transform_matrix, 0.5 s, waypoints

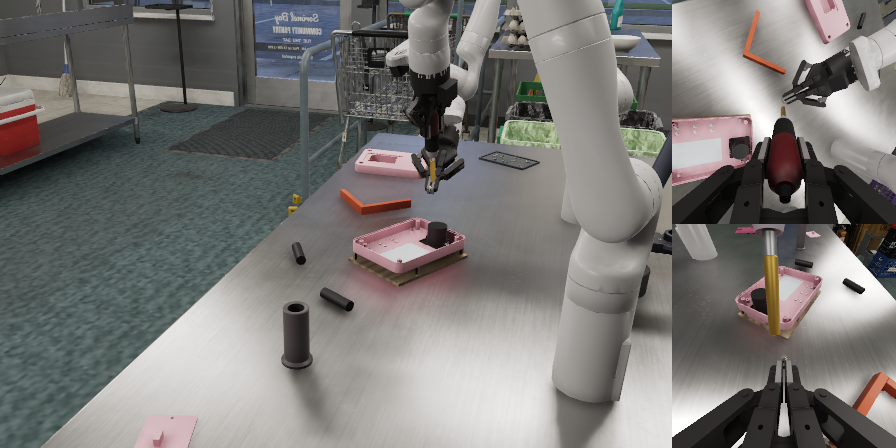R 393 -211 88, 1 80 -60, 100 -1 0, 2. L 382 -93 255, 1 -46 -89, -50 -77 40, 29. Camera 152 1186 579, 29 -87 -39, -95 -32 0
right matrix: 0.003 1.000 0.005 0.393 0.597 -0.006 0.802 -0.211 0.802 0.001 -0.597 0.088; gripper: 0.002
left matrix: 0.868 -0.497 0.006 0.382 -0.438 -0.770 -0.463 -0.093 0.235 0.399 -0.886 0.255; gripper: 0.029

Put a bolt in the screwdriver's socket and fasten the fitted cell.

right matrix: 0.002 1.000 0.004 0.394 0.599 -0.005 0.801 -0.211 0.801 0.001 -0.599 0.088; gripper: 0.000
left matrix: 0.867 -0.499 0.010 0.383 -0.437 -0.769 -0.466 -0.097 0.240 0.400 -0.885 0.246; gripper: 0.000
